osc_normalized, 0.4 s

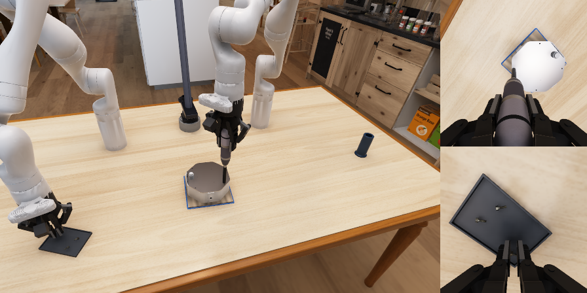R 482 -478 799, 0 0 -100, 23 -97 0, 8. L 460 27 996, 1 -1 -100, -78 -63 0, 32. Camera 1028 -170 1438, -76 24 -61, 28 96 2

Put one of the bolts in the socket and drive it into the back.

[0.000, 0.000, 0.000, 0.000, 0.000, 0.000, 0.79, 0.001, 0.000, -0.026, 0.000, 0.000, 0.000, 0.47]
